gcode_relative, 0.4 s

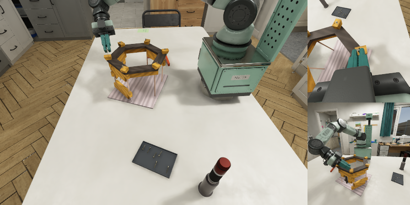R 566 -60 229, -13 76 -64, 99 11 -8, 6. Camera 395 648 584, -4 -70 -72, -100 7 -1

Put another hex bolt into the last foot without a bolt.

G91 G1 X0.5 Y0.1 Z-2.7 A0.0 B0.0 C0.0 S0.0
